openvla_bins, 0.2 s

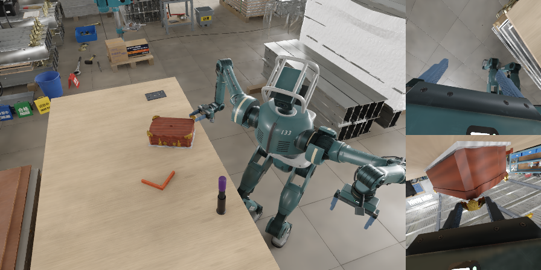R -56 -111 1802, -78 41 -47, 62 49 -61, 53. L 524 289 1026, 1 76 65, -76 -41 51, 110. Base. Camera 1185, -2 -76 -65

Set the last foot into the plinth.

127 132 129 128 128 128 100 128 128 128 128 128 128 255 128 128 128
